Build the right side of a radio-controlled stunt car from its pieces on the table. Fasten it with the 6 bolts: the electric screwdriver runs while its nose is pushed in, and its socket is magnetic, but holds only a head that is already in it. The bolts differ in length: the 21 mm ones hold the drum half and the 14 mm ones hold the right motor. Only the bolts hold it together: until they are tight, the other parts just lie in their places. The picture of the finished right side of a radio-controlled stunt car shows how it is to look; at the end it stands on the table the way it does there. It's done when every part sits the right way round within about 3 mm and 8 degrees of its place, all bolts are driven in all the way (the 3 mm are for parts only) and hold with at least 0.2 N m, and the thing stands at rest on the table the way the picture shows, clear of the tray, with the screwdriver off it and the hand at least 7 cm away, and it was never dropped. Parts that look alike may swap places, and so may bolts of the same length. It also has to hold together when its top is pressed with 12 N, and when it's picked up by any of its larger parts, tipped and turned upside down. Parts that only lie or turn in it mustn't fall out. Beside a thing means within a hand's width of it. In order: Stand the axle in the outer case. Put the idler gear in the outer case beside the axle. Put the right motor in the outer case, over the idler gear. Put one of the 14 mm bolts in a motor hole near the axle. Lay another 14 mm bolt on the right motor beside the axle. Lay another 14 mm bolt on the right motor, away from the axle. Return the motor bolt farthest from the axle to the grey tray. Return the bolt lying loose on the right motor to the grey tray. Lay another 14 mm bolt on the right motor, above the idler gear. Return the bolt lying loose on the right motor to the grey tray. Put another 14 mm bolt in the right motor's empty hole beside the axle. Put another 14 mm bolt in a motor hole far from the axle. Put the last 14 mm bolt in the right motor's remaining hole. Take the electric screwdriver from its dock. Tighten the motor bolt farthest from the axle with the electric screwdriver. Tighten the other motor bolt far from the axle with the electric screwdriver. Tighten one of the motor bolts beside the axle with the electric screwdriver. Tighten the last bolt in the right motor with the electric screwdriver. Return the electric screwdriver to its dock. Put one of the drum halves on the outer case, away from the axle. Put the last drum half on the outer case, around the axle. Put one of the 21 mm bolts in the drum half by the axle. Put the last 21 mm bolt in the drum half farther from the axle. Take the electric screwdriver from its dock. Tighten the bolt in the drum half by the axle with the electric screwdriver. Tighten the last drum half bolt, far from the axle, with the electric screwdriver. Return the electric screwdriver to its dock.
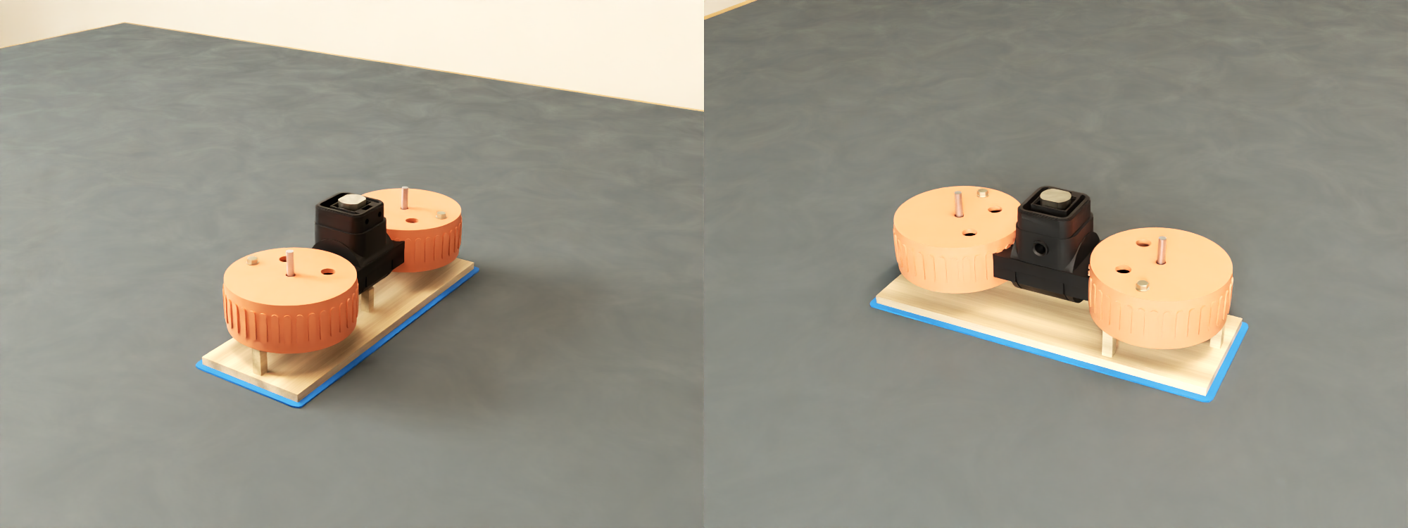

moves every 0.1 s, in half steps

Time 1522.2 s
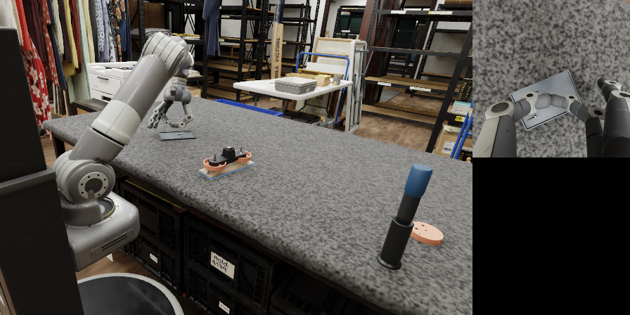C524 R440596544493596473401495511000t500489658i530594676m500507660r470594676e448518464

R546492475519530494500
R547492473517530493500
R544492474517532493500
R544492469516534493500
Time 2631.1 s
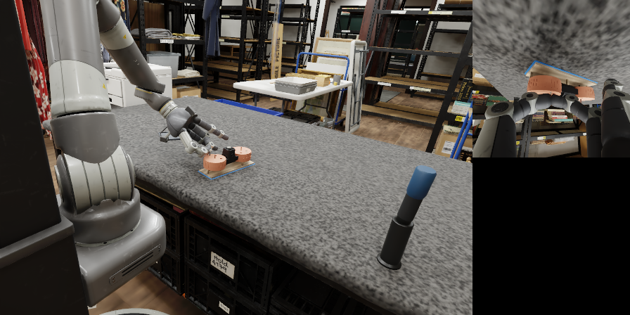C524 R482592471573565479528500596000t500489657i530605672m500508660r470608671e414482414

hold
hold
hold
hold
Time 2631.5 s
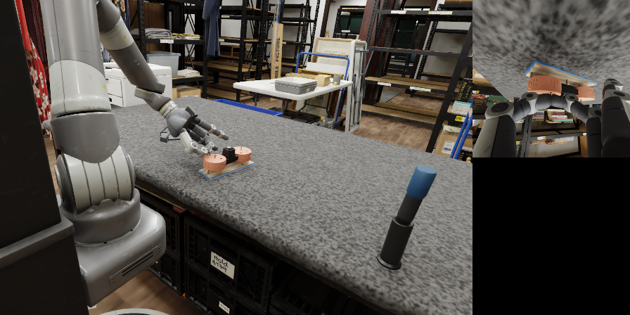C524 R482592471573565479528500596000t500489657i530605672m500508660r470608671e414482414

hold
hold
hold
hold
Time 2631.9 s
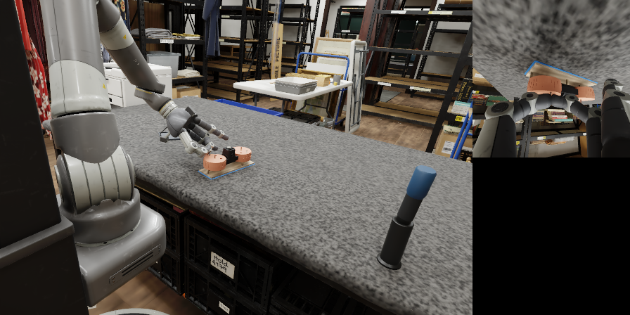C524 R482592471573565479528500596000t500489657i530605672m500508660r470608671e414482414

hold
hold
hold
hold
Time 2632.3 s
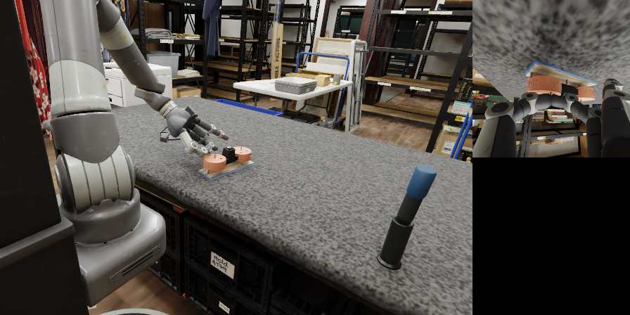C524 R482592471573565479528500596000t500489657i530605672m500508660r470608671e414482414

hold
hold
R500502500
hold
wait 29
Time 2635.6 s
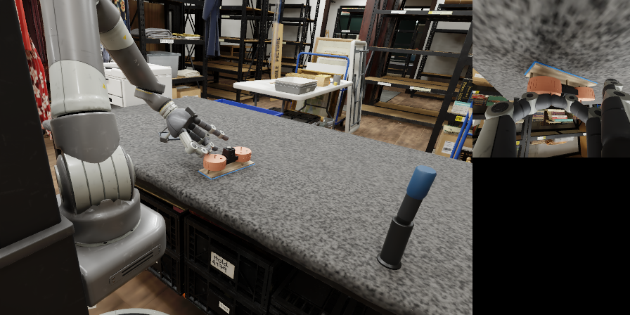C524 R482592471573565479528500596000t500489657i530605672m500508660r470608671e414482415

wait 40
Rt500505497m500491495
Rt500502499i500501499m500496498
Rt500499500i500501500m500501500
Rt500498500i500501500m500502500
Rt500496500m500504500
Rt500497500i500509494m500505500r500507495
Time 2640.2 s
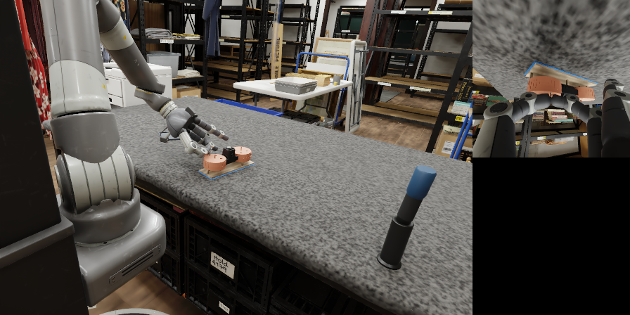C524 R482592471573565479528500596000t500486657i530605672m500510660r470608670e414482415

hold
Ri500513490r500513490
Ri500507494r500509492
Ri500505496r500509492
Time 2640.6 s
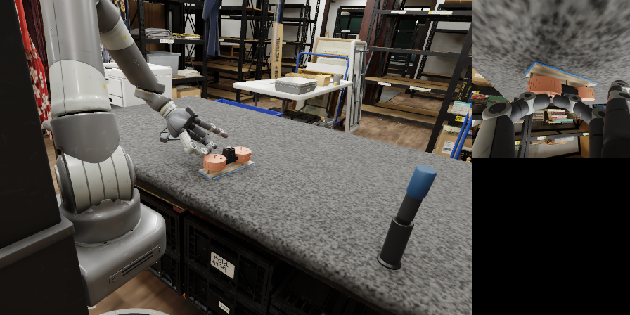C524 R482592471573565479528500596004t500485657i530614666m500513660r470619662e414482415

Ri500505496r500506495
hold
Ri500505496r500502498
R500498500i500505496
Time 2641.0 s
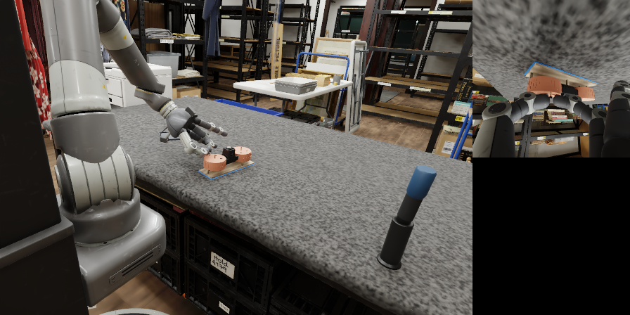C524 R482592471573565479528500596004t500485657i530617664m500513660r470624658e414482415

R501494498i500505496
R501488498502500505500i500505496
R498484499502498513500i500505495
R500482500506500519500
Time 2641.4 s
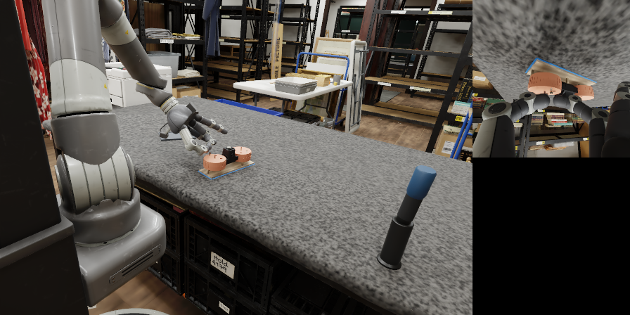C524 R481590471568570480527500596004t500485657i530621660m500513660r470625657e417480411

R500480500508500523500i500504496
R500484500506500519500i500503497
R500488500504500514500i500503497
R499494502502500508500
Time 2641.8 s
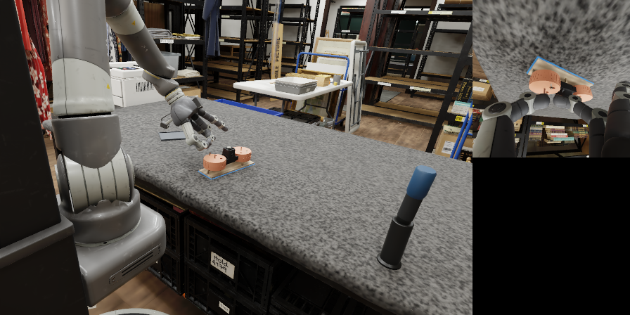C524 R481587472559579483527500596004t500485657i530620662m500513660r470625657e423476404

Ri500503497
Ri500503497
Ri500503497
Ri500503497
Ri500503497
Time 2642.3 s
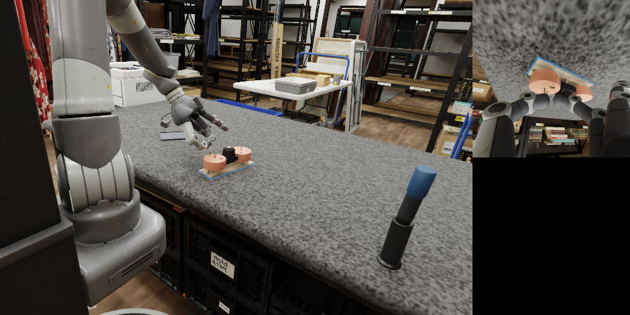C524 R481587472558579483527500596004t500485657i530616665m500513660r470625657e424476404

hold
Ri500505496
Ri500506495
Ri500505496
Ri500505496
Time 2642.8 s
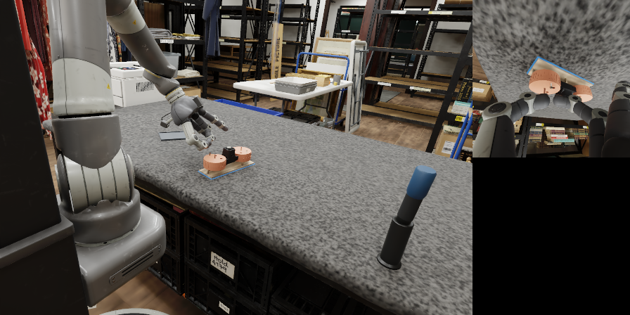C524 R481587472558579483527500596004t500485657i530619662m500513660r470625657e424476404

Ri500505496
Ri500505496
hold
hold
Ri500502498
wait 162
Rt500496505i500500499m500504504
Rt500478517i500492506m500521515
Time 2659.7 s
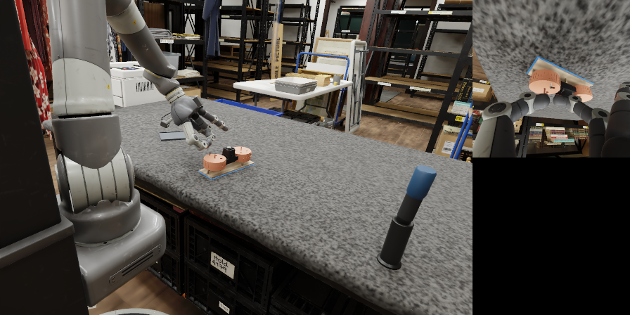C524 R481587472558579483527500596006t500485658i530622659m500514661r470625657e424476404

Rt500451522i500481513m500550521
Rt500437515i500475514m500566513
Rt500443503i500482509m500549503
Rt500464496
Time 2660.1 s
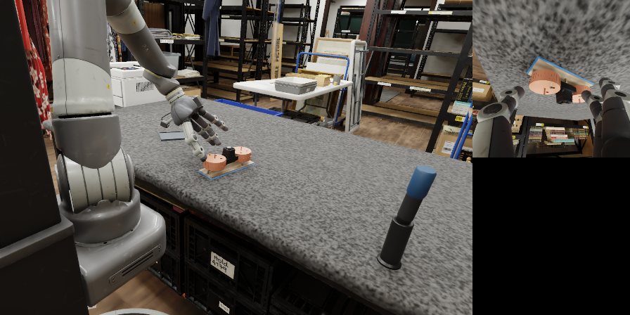C524 R481587472558579483527500596129t500425681i530594677m500578681r470625657e424476404

Rt500482495i500496501m500513497
hold
Rm500505499
hold
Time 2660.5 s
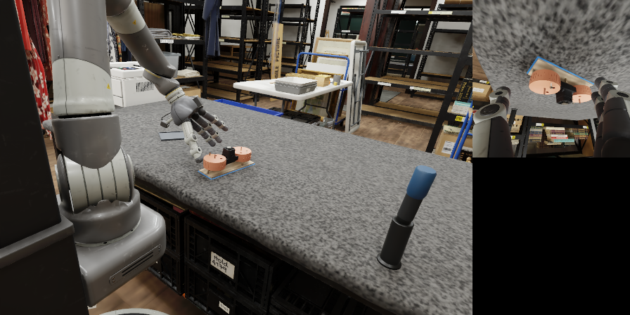C524 R481587472558579483527500596152t500408676i530590678m500591678r470625657e424476404

hold
hold
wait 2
R500496500
R500492500t500501500i500499500m500499500
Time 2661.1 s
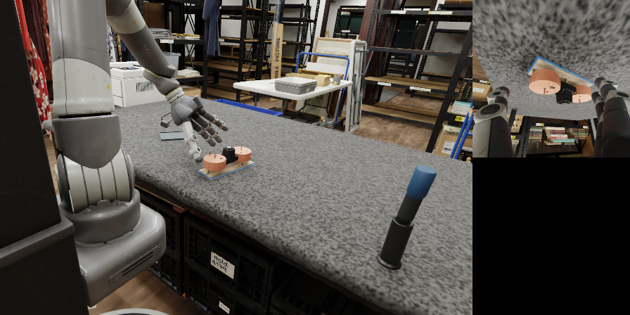C524 R481586472558579483527500596152t500407676i530590678m500591678r470625657e424476404

R502482496500502500500t500503501m500498500r500499501
R507474492499504502500t500507503i500495502m500495502r500496504
R515466485501506503500t500514505i500489504m500489504r500493506
R522460480502510505500t500524507i500481505m500481505r500493506
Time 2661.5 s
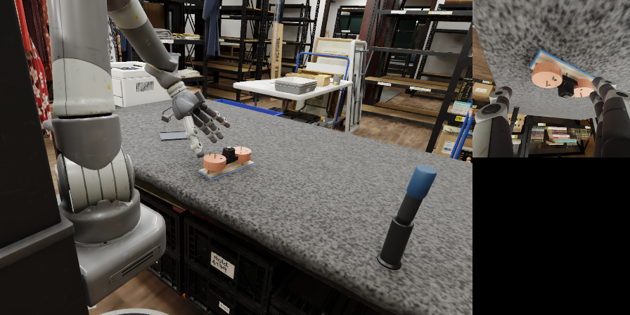C524 R483581470557580482530500595148t500414678i530585680m500585680r470621660e427474400

R530454471502514505500t500521505i500484504r500492506
R539454462502516505500t500521504i500485503m500484503r500492506
R545454456502520508500t500509500i500494500m500494500r500492506
R548454454502522508500t500511500i500492500m500492500r500492505
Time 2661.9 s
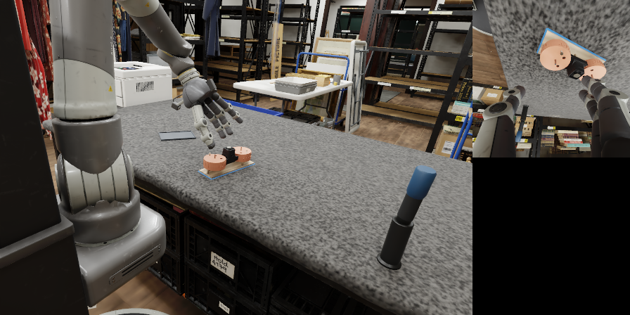C524 R490571462550584478541500591106t500437684i530566684m500566684r470612667e433472391

R551454453502522508500t500504498i500497499m500498499r500492505
R551454453504522509500t500511497i500491499m500491499r500492505
R554456452504524509500t500506496i500494497m500494497r500492505
R557458449504524509500t500513495i500489497m500488497
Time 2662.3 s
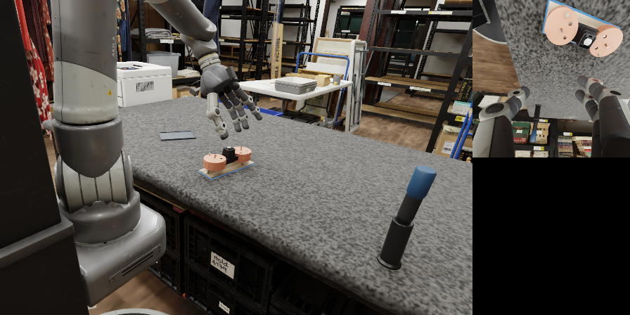C524 R502561451539588473556500583087t500446681i530557683m500557682r470602673e439471383

R561462442504526509500t500508496i500492497m500492497r500496502
R563466439507526508500t500517494i500484496m500484496r500499500
R567470436507528508500t500520493i500479495m500480495r500498501
R570472431507530508500t500527492i500474494m500474494
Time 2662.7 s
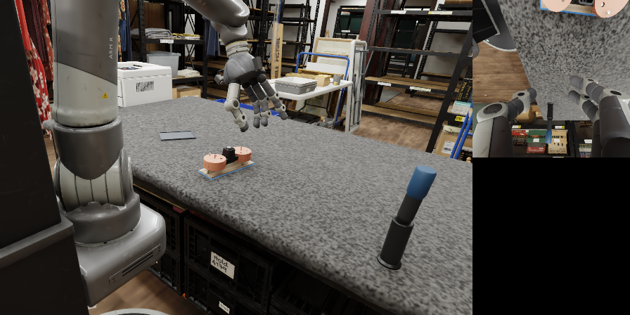C524 R515553438527592471572501570053t500463675i530540678m500540677r470598675e442471378

R571476429510530508500t500495501i500500501m500500501r500520487
R572478428510530508500i500508502r500521486
R571476429510530508500r500518488
R570472431511530506500r500513490e502504547
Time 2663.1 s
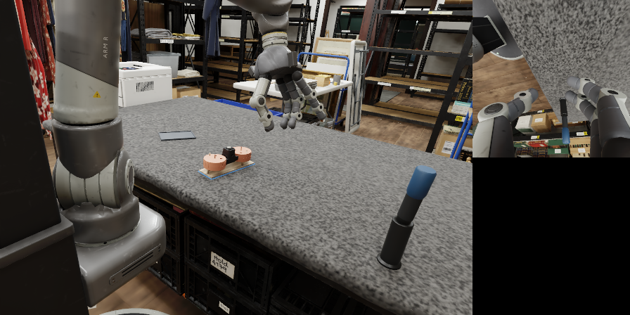C524 R531548422514595474586502551054t500461675i530538678m500538678r470617663e443471381

R567472432511528506500
R562474441511526504500
R561478442510526503500
R560478440510526503500e539520562
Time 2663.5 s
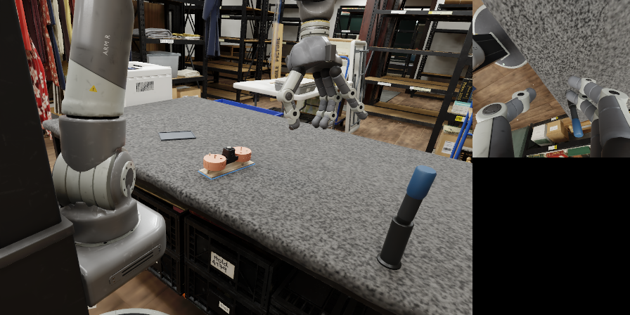C524 R545542408505598480595502532057t500459676i530539678m500539678r470624658e446474396

R558480440511526501500r500501499
R560482441511526501500
R560484440511526501500
R563490439512526502500r500502498
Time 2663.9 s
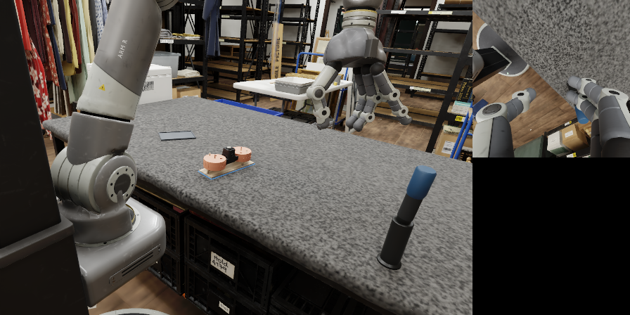C524 R558538395499599488599502513057t500459676i530539678m500539678r470623658e460479405

R563498434513528501500
R565504431514528499500
R567508427514530499500e586536485
R567512427513530498500
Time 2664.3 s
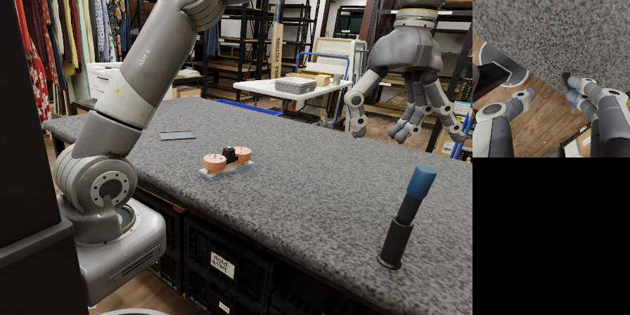C524 R572538381496600499600503491057t500458676i530539678m500539678r470623659e480487404

R561518435512526495500
R549522447510522494500
R537524461509518496500
R528526474505514498500
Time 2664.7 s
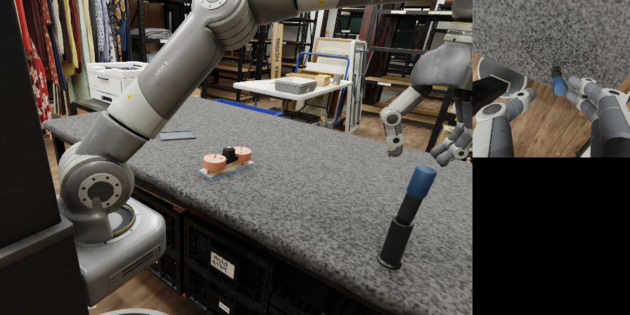C524 R584543369499600507597503474057t500458676i530539678m500539678r470623659e494493397

R515524485
R506518494499502497500
R499512497499502497500
R498508499
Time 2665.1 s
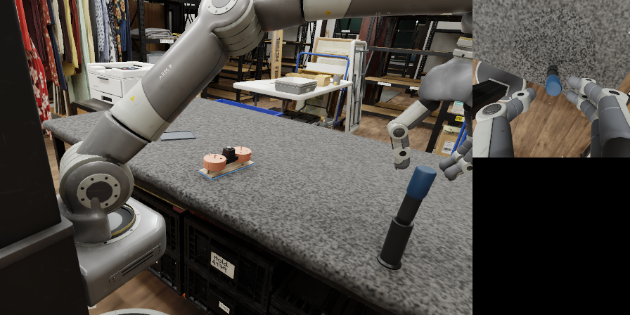C524 R586548366499600508595503470057t500458676i530539678m500539678r470623659e496495397

hold
hold
hold
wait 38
R500502500
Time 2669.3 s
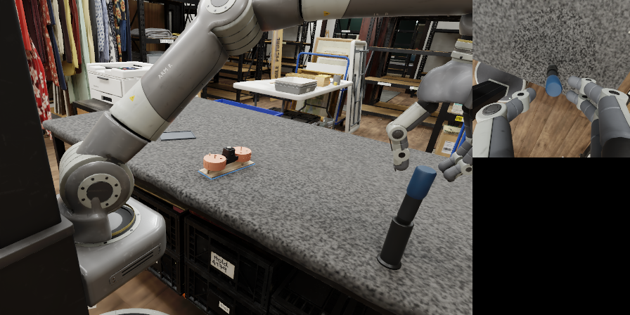C524 R586548366500600508595503470057t500458676i530539678m500539678r470623659e495495397

R500506500
R499516502
R497526501e500506512
R497538501
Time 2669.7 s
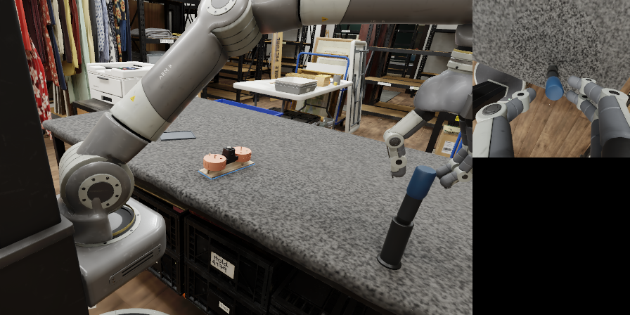C524 R585553366500600508595503470057t500458676i530539678m500539678r470623659e495495398

R499552502
R498560504t500501500m500499500
R500562504503500499500
R500556504t500502500i500499500m500498500r500501498e506510519
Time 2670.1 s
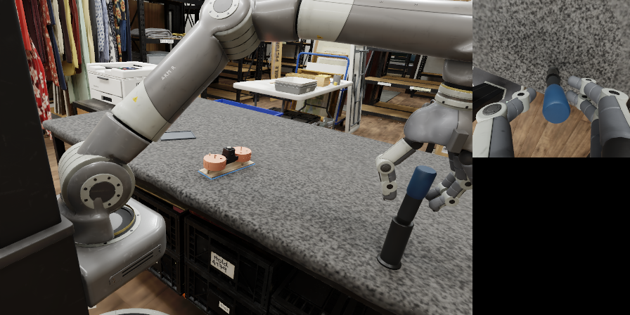C524 R585566367500600510595503470056t500459676i530539678m500539678r470623659e496497402

R500548504t500506499i500495500m500495499r500499500
R500538504498500499500t500511498i500491499m500491498r500497503
R499526502t500518496i500486497m500486497r500496503
R499518502t500512497i500491498m500491498r500492506
